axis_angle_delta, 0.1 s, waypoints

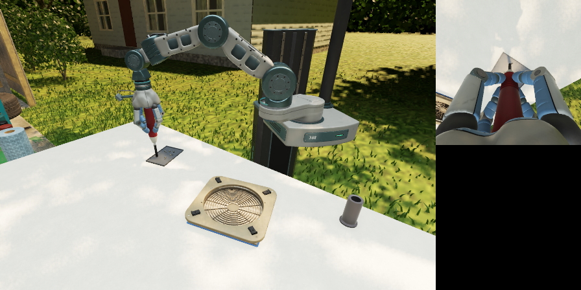R -24 -614 147, 1 4 -100, -69 73 2, 27, tips 0 -21 156, 24 0 156, 0 25 156, -23 0 157. Base. Camera 879 -497 523, -87 15 -47, 17 98 0

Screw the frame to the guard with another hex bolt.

position: 1.7 -1.9 0.0; rotation: -0.03 -0.01 1.00 14.4; gripper: 1.2; thumb: 0.1 2.2 -1.1; index: -4.0 -0.2 -2.8; middle: 0.4 -3.7 -2.5; ring: 3.7 -0.1 -2.4
base: 0.0 0.0 -0.1
